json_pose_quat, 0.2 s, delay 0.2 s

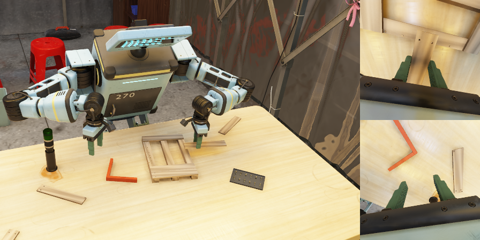R 406 -273 162, 0 0 -100, 73 -69 0, 58. L 398 209 70, -1 0 -100, -98 21 1, 38. Base. Camera 1690 -581 1150, -75 40 -54, 42 90 9
{"right": {"position": [0.406, -0.273, 0.162], "rotation": [0.000, 0.918, 0.396, -0.001], "gripper": 0.058}, "left": {"position": [0.398, 0.209, 0.070], "rotation": [0.002, 0.629, -0.777, -0.002], "gripper": 0.038}, "base": [0.000, 0.000, 0.000]}

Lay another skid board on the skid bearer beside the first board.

{"left": {"gripper": 0.028}, "base": [0.011, -0.067, 0.000]}
